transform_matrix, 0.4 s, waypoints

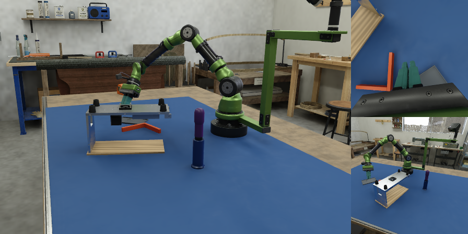R 434 -270 86, 46 28 -84, 45 -89 -5, 6. Camera 768 1223 473, -36 -89 -27, -93 38 1
matrix: 0.763 0.454 0.460 0.434 0.360 -0.890 0.281 -0.270 0.537 -0.049 -0.842 0.086; gripper: 0.006

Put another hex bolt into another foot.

matrix: 0.487 0.560 0.670 0.493 0.255 -0.825 0.504 -0.193 0.835 -0.075 -0.545 0.156
